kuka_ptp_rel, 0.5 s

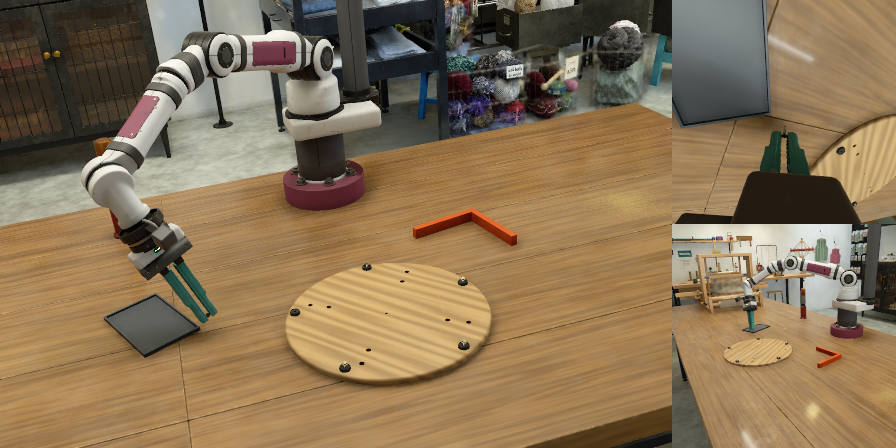R joints 44 68 51 -4 87 84, 424 -291 40, 13 38 -92, -32 89 33, 6. Camera 1395 -280 634, -88 19 -45, 25 96 -10

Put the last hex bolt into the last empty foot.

PTP_REL {A1 3.60, A2 8.20, A3 -3.05, A4 18.85, A5 14.78, A6 -41.42}
GRIP(0.0)
